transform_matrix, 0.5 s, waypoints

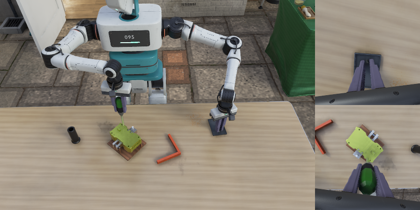R 449 -45 222, -1 -1 -100, -16 -99 1, 32. L 435 467 25, 0 0 -100, 34 -94 0, 13. Base. Camera 1278 155 1173, -67 -2 -75, 1 100 -3
right matrix: 0.986 -0.164 -0.011 0.449 -0.164 -0.986 -0.007 -0.045 -0.010 0.008 -1.000 0.222; gripper: 0.032
left matrix: 0.941 0.339 -0.001 0.435 0.339 -0.941 0.000 0.467 -0.001 0.000 -1.000 0.025; gripper: 0.013
base: 0.000 0.000 0.000

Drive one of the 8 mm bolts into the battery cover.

right matrix: 0.986 -0.164 -0.011 0.449 -0.164 -0.986 -0.007 -0.044 -0.010 0.008 -1.000 0.215; gripper: 0.000
